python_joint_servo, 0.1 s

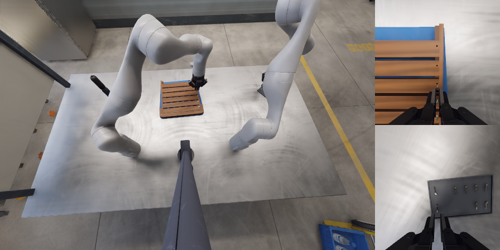R joints -8 46 43 100 -40 51 10, 457 -598 61, 0 0 -100, -86 -51 0, 10. L joints 55 50 15 74 -14 58 -41, 450 -105 79, -1 0 -100, 5 -100 0, 5. Camera -104 -3 800, 36 -2 -93, -6 -100 0
right.servo_j([-0.132, 0.810, 0.754, 1.742, -0.701, 0.883, 0.167])
right.gripper.move(0.010)
left.servo_j([0.968, 0.871, 0.259, 1.287, -0.236, 1.013, -0.717])
left.gripper.move(0.005)

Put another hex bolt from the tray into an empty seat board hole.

right.servo_j([-0.143, 0.810, 0.745, 1.746, -0.712, 0.874, 0.181])
left.servo_j([0.968, 0.873, 0.258, 1.288, -0.237, 1.010, -0.716])
left.gripper.move(0.000)
